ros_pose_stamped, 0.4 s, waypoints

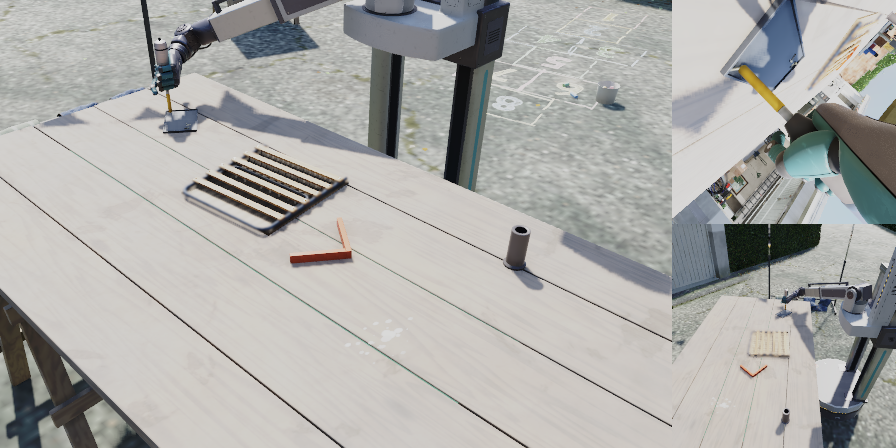R 625 -424 107, 98 -16 -13, 11 95 -30, 0, tips 36 64 103, 20 31 74, 6 29 74, -8 26 69, -21 27 69. Base. Camera 1573 1208 853, -61 -56 -56, -68 73 1
pose: {position: {x: 0.6249, y: -0.4241, z: 0.1067}, orientation: {x: -0.057, y: 0.750, z: -0.154, w: 0.641}}
gripper: {position: 0.0000}
thumb: {thumb_x: 0.0364, thumb_y: 0.0641, thumb_z: 0.1026}
index: {index_x: 0.0195, index_y: 0.0315, index_z: 0.0735}
middle: {middle_x: 0.0055, middle_y: 0.0292, middle_z: 0.0741}
ring: {ring_x: -0.0083, ring_y: 0.0257, ring_z: 0.0693}
little: {little_x: -0.0206, little_y: 0.0271, little_z: 0.0695}
base: {forward: 0.0000, left: 0.0000, turn_left: 0.000}

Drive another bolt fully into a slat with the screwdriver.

pose: {position: {x: 0.6262, y: -0.4107, z: 0.1209}, orientation: {x: -0.118, y: 0.746, z: -0.166, w: 0.634}}
thumb: {thumb_x: 0.0343, thumb_y: 0.0653, thumb_z: 0.1018}
index: {index_x: 0.0195, index_y: 0.0304, index_z: 0.0665}
middle: {middle_x: 0.0055, middle_y: 0.0295, middle_z: 0.0728}
ring: {ring_x: -0.0087, ring_y: 0.0287, ring_z: 0.0533}
little: {little_x: -0.0175, little_y: 0.0278, little_z: 0.0524}
